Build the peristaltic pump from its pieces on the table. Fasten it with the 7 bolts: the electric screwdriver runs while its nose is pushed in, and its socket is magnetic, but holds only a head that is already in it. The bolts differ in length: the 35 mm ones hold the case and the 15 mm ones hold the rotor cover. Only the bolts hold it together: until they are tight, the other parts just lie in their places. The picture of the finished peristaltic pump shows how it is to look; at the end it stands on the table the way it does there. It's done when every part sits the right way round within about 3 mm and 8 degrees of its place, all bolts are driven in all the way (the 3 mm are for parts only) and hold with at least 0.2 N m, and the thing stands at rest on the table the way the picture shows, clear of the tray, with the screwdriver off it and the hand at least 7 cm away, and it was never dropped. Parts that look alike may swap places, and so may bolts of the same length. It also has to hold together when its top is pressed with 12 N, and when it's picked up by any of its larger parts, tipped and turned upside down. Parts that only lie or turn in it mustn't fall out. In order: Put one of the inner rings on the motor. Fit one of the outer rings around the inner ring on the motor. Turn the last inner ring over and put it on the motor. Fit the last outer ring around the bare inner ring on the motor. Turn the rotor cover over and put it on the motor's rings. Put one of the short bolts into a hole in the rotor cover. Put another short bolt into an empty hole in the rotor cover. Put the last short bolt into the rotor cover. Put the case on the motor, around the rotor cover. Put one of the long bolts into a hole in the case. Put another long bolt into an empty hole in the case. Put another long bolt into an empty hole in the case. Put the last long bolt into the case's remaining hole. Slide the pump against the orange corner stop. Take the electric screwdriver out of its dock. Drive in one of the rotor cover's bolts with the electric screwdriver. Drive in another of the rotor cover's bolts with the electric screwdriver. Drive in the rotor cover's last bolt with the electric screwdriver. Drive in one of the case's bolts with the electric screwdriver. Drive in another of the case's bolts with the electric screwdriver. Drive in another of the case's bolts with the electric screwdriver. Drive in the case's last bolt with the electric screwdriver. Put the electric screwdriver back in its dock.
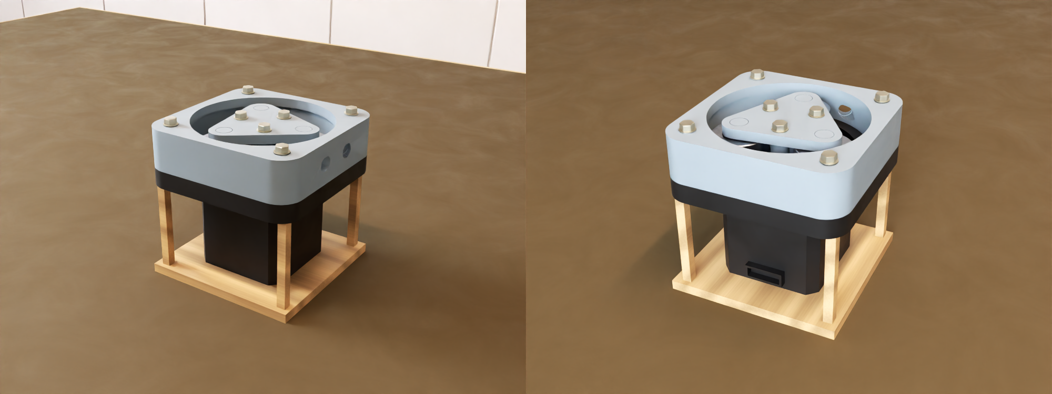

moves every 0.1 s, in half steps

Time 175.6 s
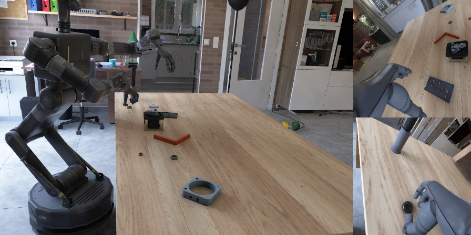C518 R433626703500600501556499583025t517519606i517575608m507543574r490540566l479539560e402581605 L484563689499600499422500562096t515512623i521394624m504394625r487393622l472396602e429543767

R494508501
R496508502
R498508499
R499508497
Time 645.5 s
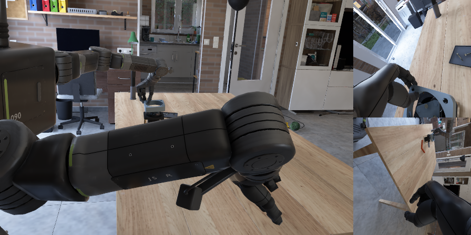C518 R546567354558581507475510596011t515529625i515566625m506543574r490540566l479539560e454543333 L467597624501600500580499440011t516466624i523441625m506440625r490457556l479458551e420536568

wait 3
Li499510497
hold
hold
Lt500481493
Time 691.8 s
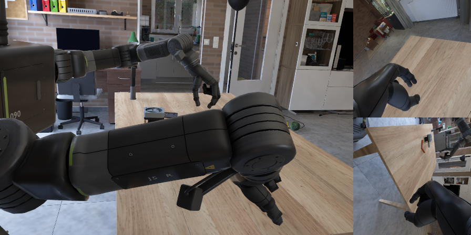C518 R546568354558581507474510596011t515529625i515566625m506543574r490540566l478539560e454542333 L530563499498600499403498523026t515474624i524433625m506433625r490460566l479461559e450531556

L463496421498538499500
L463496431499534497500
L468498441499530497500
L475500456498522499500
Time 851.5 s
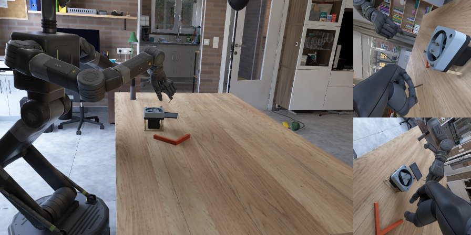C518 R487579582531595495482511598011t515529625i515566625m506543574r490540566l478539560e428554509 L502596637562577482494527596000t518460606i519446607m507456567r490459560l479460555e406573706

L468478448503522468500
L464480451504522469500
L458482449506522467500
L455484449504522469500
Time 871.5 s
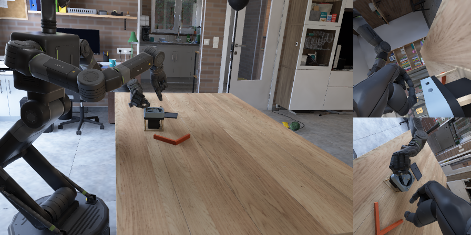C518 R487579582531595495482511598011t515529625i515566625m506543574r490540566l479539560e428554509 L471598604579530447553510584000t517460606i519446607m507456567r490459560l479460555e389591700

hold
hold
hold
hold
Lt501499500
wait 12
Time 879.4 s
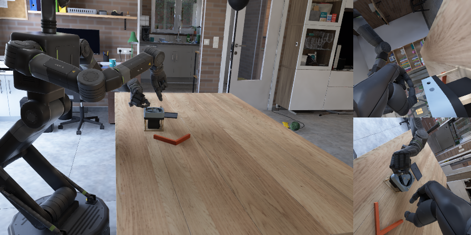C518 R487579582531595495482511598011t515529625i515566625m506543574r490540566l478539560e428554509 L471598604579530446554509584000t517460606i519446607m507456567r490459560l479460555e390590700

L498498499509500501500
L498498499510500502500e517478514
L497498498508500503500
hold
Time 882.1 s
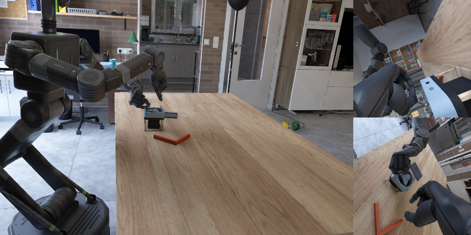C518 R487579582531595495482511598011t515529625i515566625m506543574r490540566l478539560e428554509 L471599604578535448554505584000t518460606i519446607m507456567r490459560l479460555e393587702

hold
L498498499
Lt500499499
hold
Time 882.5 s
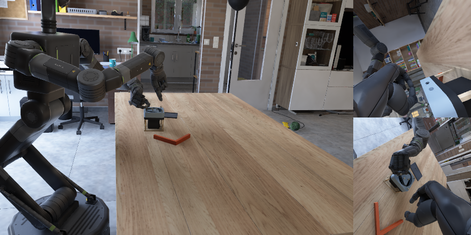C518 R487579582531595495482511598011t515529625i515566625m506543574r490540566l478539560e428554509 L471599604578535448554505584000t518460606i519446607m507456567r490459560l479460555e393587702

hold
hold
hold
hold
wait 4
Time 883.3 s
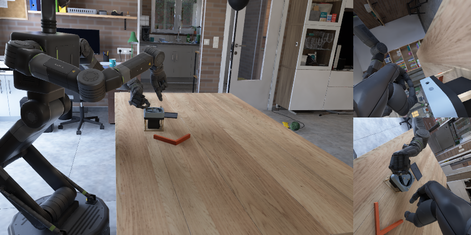C518 R487579582531595495482511598011t515529625i515566625m506543574r490540566l478539560e428554509 L471599604578535448554505584000t518460606i519446607m507456567r490459560l479460555e393587702

hold
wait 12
L497496498
L497494498
L498494499
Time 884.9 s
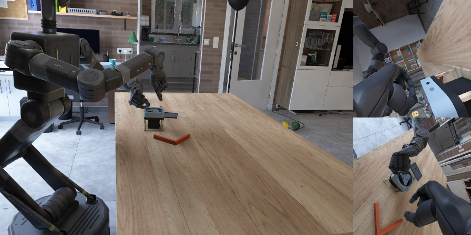C518 R487579582531595495482511598011t515529625i515566625m506543574r490540566l478539560e428554509 L471599604578535448554505584000t518460606i519446607m507456567r490459560l479460555e393587702

hold
hold
L498496499
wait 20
Lt499499500
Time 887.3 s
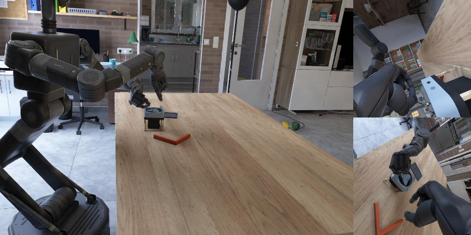C518 R487579582531595495482511598011t515529625i515566625m506543574r490540566l478539560e428554509 L471598604578535448554505584000t518460606i519446607m507456567r490459560l479460555e393587702

hold
hold
Lt500499500
hold
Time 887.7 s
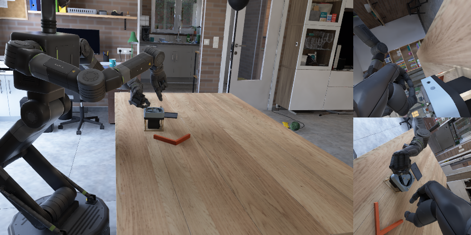C518 R487579582531595495482511598011t515529625i515566625m506543574r490540566l478539560e428554509 L471598604578535448554505584000t517460606i519446607m507456567r490459560l479460555e393587702

hold
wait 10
L497500498
L498504496
hold
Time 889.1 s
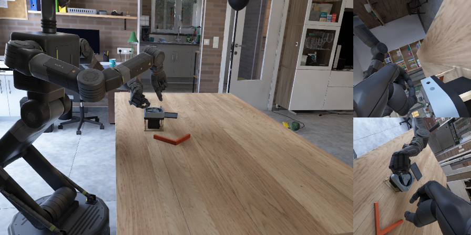C518 R487579582531595495482511598011t515529625i515566625m506543574r490540566l478539560e428554509 L471599603578535448554505584000t517460606i519446607m507456567r490459560l479460555e393587702

hold
hold
hold
L499496502
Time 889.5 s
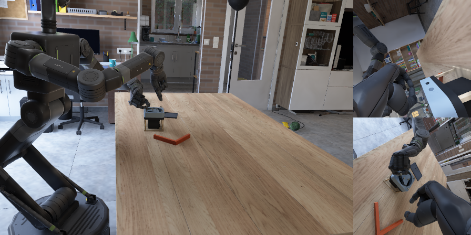C518 R487579582531595495482511598011t515529625i515566625m506543574r490540566l478539560e428554509 L471599603578535448554505584000t517460606i519446607m507456567r490459560l479460555e393587702

hold
L498498499
hold
hold
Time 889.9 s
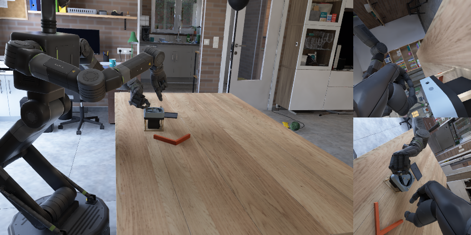C518 R487579582531595495482511598011t515529625i515566625m506543574r490540566l478539560e428554509 L472599604578535448554505584000t517460606i519446607m507456567r490459560l479460555e393587702

hold
hold
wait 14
Lt501499500
hold
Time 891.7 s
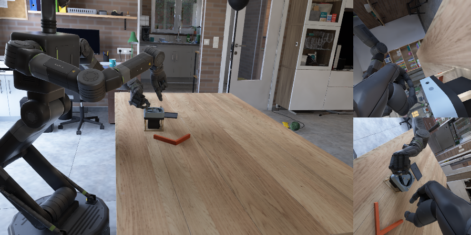C518 R487579582531595495482511598011t515529625i515566625m506543574r490540566l478539560e428554509 L472599604578535448554505584000t518460606i519446607m507456567r490459560l479460555e393587702

hold
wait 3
Lt500499499
hold
hold
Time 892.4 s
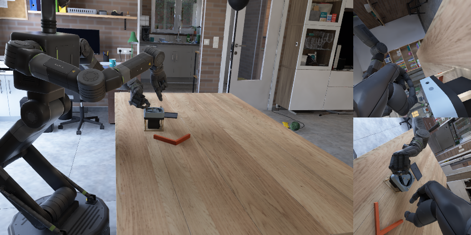C518 R487579582531595495482511598011t515529625i515566625m506543574r490540566l478539560e428554509 L472599604578535448554505584000t518460606i519446607m507456567r490459560l479460555e393587702

hold
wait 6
L498500499
L498502499
L498504499
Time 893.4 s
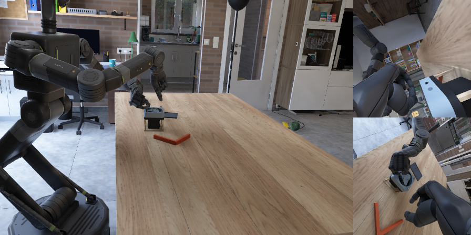C518 R487579582531595495482511598011t515529625i515566625m506543574r490540566l478539560e428554509 L472600604578535448554505584000t518460606i519446607m507456567r490459560l479460555e393587702

L498506499
L497508498
L497508498
L497508498
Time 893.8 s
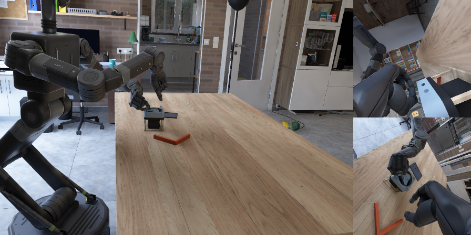C518 R487579582531595495482511598011t515529625i515566625m506543574r490540566l478539560e428554509 L471602604578535448554505584000t518460606i519446607m507456567r490459560l479460555e392588701

L498508499
L498506499
L498504499
L498502499
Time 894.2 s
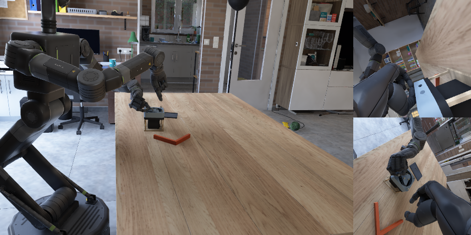C518 R487579582531595495482511598011t515529625i515566625m506543574r490540566l478539560e428554509 L471603604578535448554505584000t518460606i519446607m507456567r490459560l479460555e391589700

hold
hold
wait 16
Lt499499500
hold
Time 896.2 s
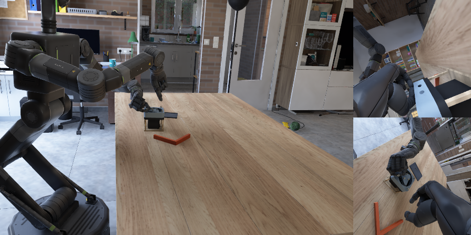C518 R487579582531595495482511598011t515529625i515566625m506543574r490540566l479539560e428554509 L472603604578535448554505584000t518460606i519446607m507456567r490459560l479460555e391589700

hold
Lt500499500
hold
hold
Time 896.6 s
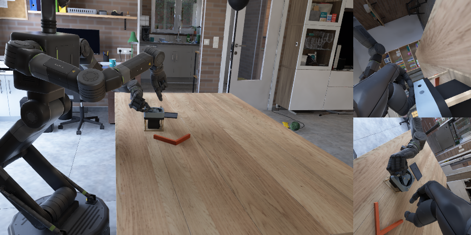C518 R487579582531595495482511598011t515529625i515566625m506543574r490540566l478539560e428554509 L472603604578535448554505584000t517460606i519446607m507456567r490459560l479460555e391589700

hold
hold
hold
hold
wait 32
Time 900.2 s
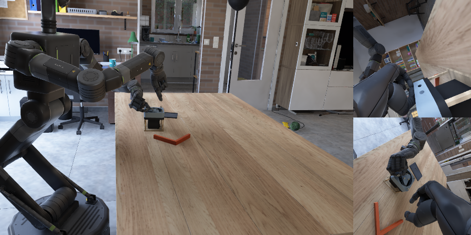C518 R487579582531595495482511598011t515529625i515566625m506543574r490540566l478539560e428554509 L472603604578535448554505584000t517460606i519446607m507456567r490459560l479460555e391589700

hold
hold
hold
hold
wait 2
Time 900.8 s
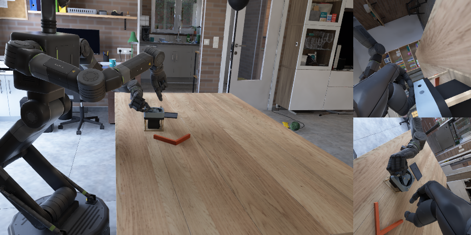C518 R487579582531595495482511598011t515529625i515566625m506543574r490540566l478539560e428554509 L472603604578535448554505584000t517460606i519446607m507456567r490459560l479460555e391589700

hold
hold
hold
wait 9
Li500501500
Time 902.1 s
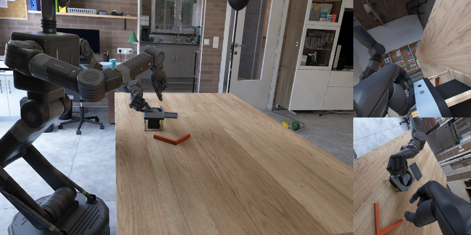C518 R487579582531595495482511598011t515529625i515566625m506543574r490540566l478539560e428554509 L472603604578535448554505584000t517460606i519446607m507456567r490459560l479460555e391589700

Lt500501500i500501500
Li500499500
Lt500502500i500498500
Lt500503500i500497500
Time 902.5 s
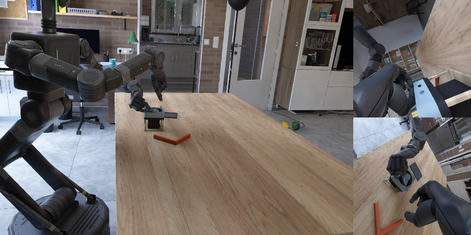C518 R487579582531595495482511598011t515529625i515566625m506543574r490540566l478539560e428554509 L472603604578535448554505584000t517461606i519445607m507456568r490459560l479460555e391589700

Lt500506501i499493500m500500502r500500502l500500502
Lt500506500m500501504r500501503
Lm499501505l500500503
Lr500501503
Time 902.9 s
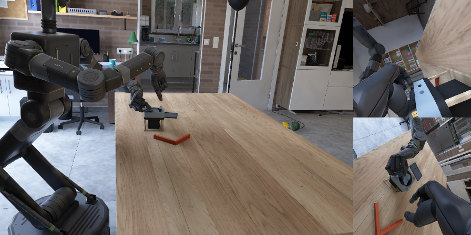C518 R487579582531595495482511598011t515529625i515566625m506543574r490540566l478539560e428554509 L472603604578535448554505584005t517468606i518439607m507457571r490460563l479460557e391589700

Lm500500502r500500502l500500502
Lm500500502r500500502
Ll500501501
Lr500500501
hold
L494496501
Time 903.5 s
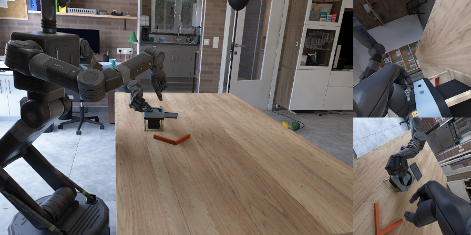C518 R487579582531595495482511598011t515529625i515566625m506543574r490540566l478539560e428554509 L471603604578535448554505584006t517468606i518438607m506457574r490460566l478461559e391589700

L492492502
L491484503
L488474504
L487458505501498503500
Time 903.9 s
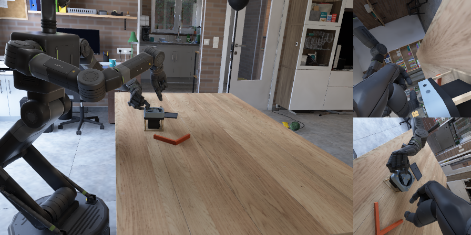C518 R487579582531595495482511598011t515529625i515566625m506543574r490540566l478539560e428554509 L470600605578535448553505584006t517468606i518438607m506457574r490460566l478461559e391587702

L490440508499496504500
L493424510498492506500
L498410510499490509500
L500402510498488510500
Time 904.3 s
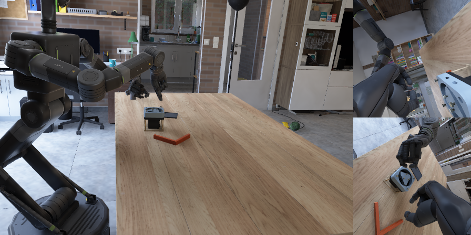C518 R487579582531595495482511598011t515529625i515566625m506543574r490540566l478539560e428554509 L469584607579539453548508587006t517468606i518438607m506457574r490460566l478461559e394579708

L500394510495486514500
L503390509496484517500
L506386512496484517500
L508384513496482517500
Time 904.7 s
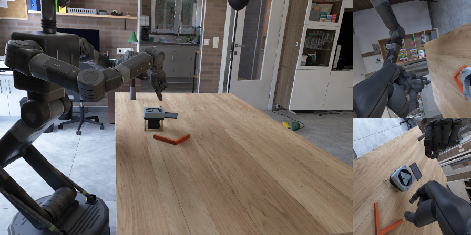C518 R487579582531595495482511598011t515529625i515566625m506543574r490540566l478539560e428554509 L470562611579547461537515592006t517468606i518438607m506457574r490460566l478461559e401569711

L506386512496482517500
L508388510495480518500
L510390514494478520500
L511390515494476523500
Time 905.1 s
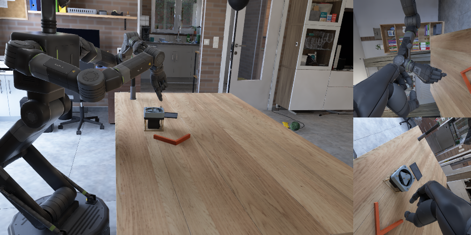C518 R487579582531595495482511598011t515529625i515566625m506543574r490540566l478539560e428554509 L472542614578555470523521595006t517468606i518438607m506457574r490460566l478461559e413560709

L513392514495476525500
L514396515495474525500
L515408517495472525500
L515422520493470527500
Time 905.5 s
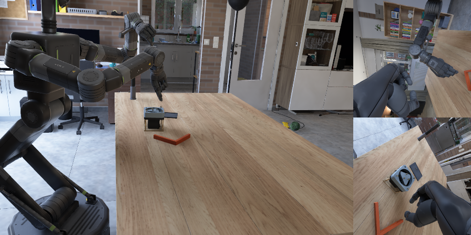C518 R487579582531595495482511598011t515529625i515566625m506543574r490540566l478539560e428554509 L476521619569570483497527596006t517468606i518438607m506457574r490460566l478461559e427548702

L514432522493470527500
L512446521492470526500
L514462519493470524500
L515480520495472525500
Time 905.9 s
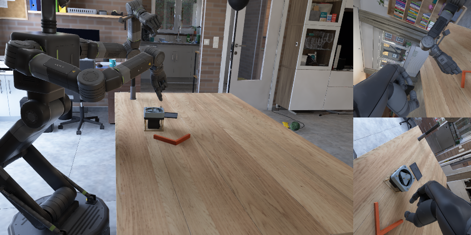C518 R487579582531595495482511598011t515529625i515566625m506543574r490540566l478539560e428554509 L479512624557582493471528592006t517468606i518438607m506457574r490460566l478461559e434538697

L515494520493472527500
L515510520493470527500
L515524520493470527500
L515538520495472525500
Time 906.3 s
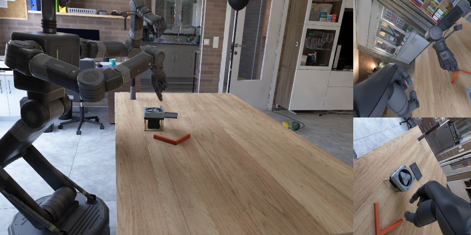C518 R487579582531595495482511598011t515529625i515566625m506543574r490540566l478539560e428554509 L482516629540592499448524582006t517468606i518438607m506457574r490460566l478461559e435535696

L517552521495472525500
L515566520495474525500
L514576519496474524500
L512586518496476524500
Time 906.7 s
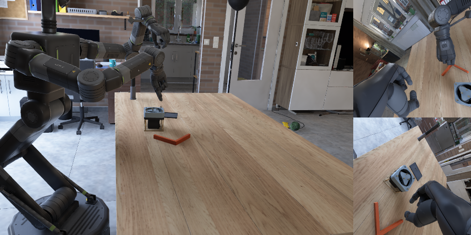C518 R487579582531595495482511598011t515529625i515566625m506543574r490540566l478539560e428554509 L485531633522597502430515569006t517468606i518438607m506457574r490460566l478461559e433540698

L510592517495478521500
L510596517496478519500
L509598516496478519500
L510590514496482517500
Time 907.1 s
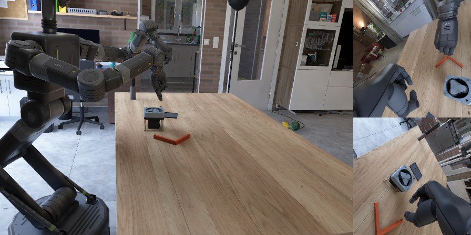C518 R487579582531595495482511598011t515529625i515566625m506543574r490540566l478539560e428554509 L487552637507600501418505557006t517468606i518438607m506457574r490460566l478461559e427547702

L509576511495486514500
L508556510498488510500
L503536507499490509500
L501518503
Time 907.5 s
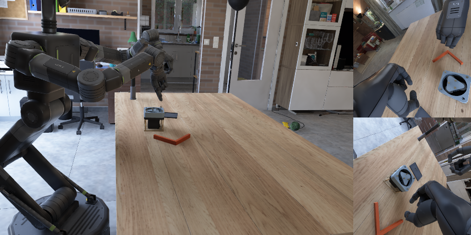C518 R487579582531595495482511598011t515529625i515566625m506543574r490540566l478539560e428554509 L488563639499600499414500551006t517468606i518438607m506457574r490460566l478461559e424552704

L498506499
hold
hold
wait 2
B499499500
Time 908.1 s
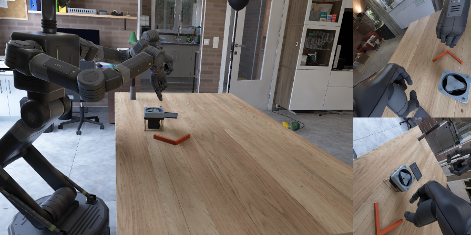C518 R487579582531595495482511598011t515529625i515566625m506543574r490540566l478539560e428554509 L488563639499600499414500550006t517468606i518438607m506457574r490460566l478461559e424552704

B493492500
B483481501
B473470501
B468464501
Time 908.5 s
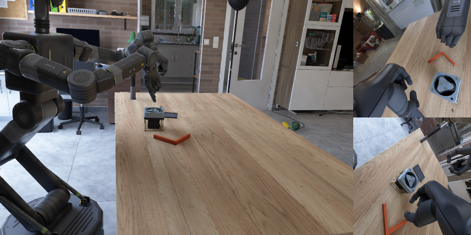C518 R478579575530595495482511598011t515529625i515566625m506543574r490540566l478539560e420554502 L478564632499600499414500550006t517468606i518438607m506457574r490460566l478461559e416552698

B467464501
B472470501
B482480500
L510506510 B493492500
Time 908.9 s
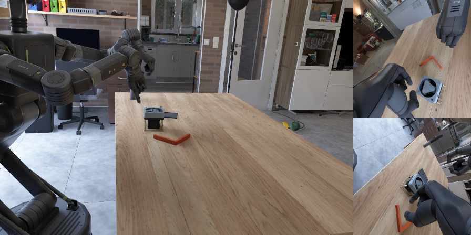C518 R464578565531595496482511598011t515529625i515566625m506543574r490540566l479539560e407554493 L465562622500600500413500550006t517468606i518438607m506457574r490460566l478461559e402552687

hold
hold
hold
hold
